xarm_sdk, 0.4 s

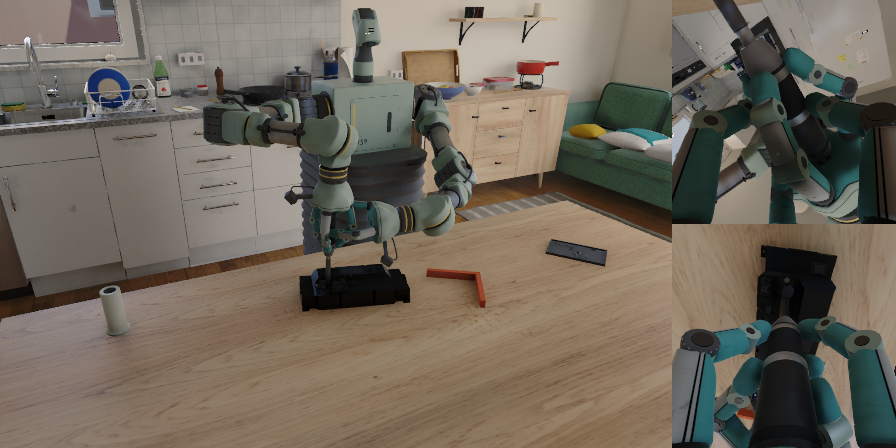R 499 -326 150, -3 -4 -100, -78 63 0, 23, tips 0 -20 145, 19 11 146, -14 9 144. L 492 -319 184, -27 -96 -4, 96 -27 -2, 23, tips 0 28 145, 10 -11 143, -12 -10 143. Base. Camera 1375 -708 625, -83 38 -41, 42 91 -1
right.set_servo_cartesian([499.1, -326.0, 150.1, -179.8, -2.9, -129.2])
right.set_gripper_position(140)
right.move_thumb(0.0, -20.5, 145.3)
right.move_index(18.7, 11.0, 145.9)
right.move_middle(-14.5, 8.7, 143.7)
left.set_servo_cartesian([492.0, -318.7, 184.3, -159.2, 87.3, 95.3])
left.set_gripper_position(138)
left.move_thumb(0.0, 28.1, 144.9)
left.move_index(10.5, -10.6, 143.0)
left.move_middle(-11.7, -10.4, 143.0)
base.move(0.0, 0.0, 0.0)

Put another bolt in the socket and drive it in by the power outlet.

right.set_servo_cartesian([498.4, -326.2, 154.5, -179.9, -3.1, -129.2])
right.set_gripper_position(53)
right.move_thumb(0.0, 0.9, 134.0)
right.move_index(-9.3, -5.6, 126.4)
right.move_middle(8.2, -4.3, 128.2)
left.set_servo_cartesian([492.1, -319.3, 189.3, -156.8, 87.2, 97.7])
left.set_gripper_position(46)
left.move_thumb(0.0, 0.3, 131.2)
left.move_index(11.0, 9.7, 137.1)
left.move_middle(-11.0, 8.8, 136.6)
base.move(0.0, -0.1, 0.0)
